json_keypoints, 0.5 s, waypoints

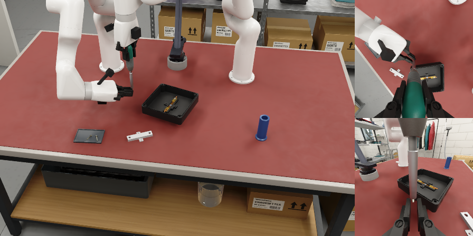R 410 -156 874, -41 88 -22, 91 42 0, 12. L 399 -133 1058, 0 0 -100, -90 44 0, 30. Camera 1718 254 1869, -76 -11 -64, -15 99 0
{"right": {"points": [459.9, -261.6, 900.5, 395.9, -162.5, 873.7, 424.9, -148.9, 873.6]}, "left": {"points": [399.3, -133.1, 1178.3, 376.8, -122.4, 1058.3, 421.5, -144.3, 1058.3]}}

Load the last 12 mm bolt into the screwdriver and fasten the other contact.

{"right": {"points": [477.2, -299.8, 899.6, 413.3, -200.5, 872.7, 442.3, -187.1, 872.7]}, "left": {"points": [400.7, -125.2, 1182.1, 391.1, -122.1, 1062.2, 410.1, -128.9, 1062.1]}}
